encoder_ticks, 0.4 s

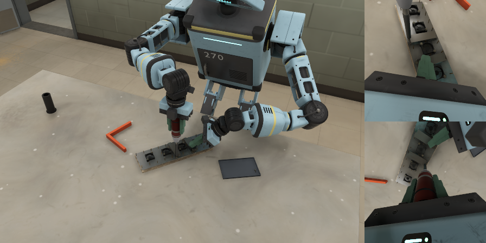R joints 117 10 -83 71 -94 96 -120, 575 -26 169, 0 -1 -100, -1 100 -1, 36. L joints 76 35 -67 107 -117 47 -8, 505 13 43, 27 -70 -66, -93 -36 0, 0. Torso joints 386. Base. Camera 1352 357 921, -70 -32 -64, -42 91 0
3374,2158,1103,2857,978,3138,685,36,2915,2448,1280,3262,712,2579,1956,0,386,0,0,2048

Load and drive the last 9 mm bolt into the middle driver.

3382,2156,1108,2852,983,3146,683,27,2913,2446,1277,3258,710,2581,1956,0,386,0,0,2048
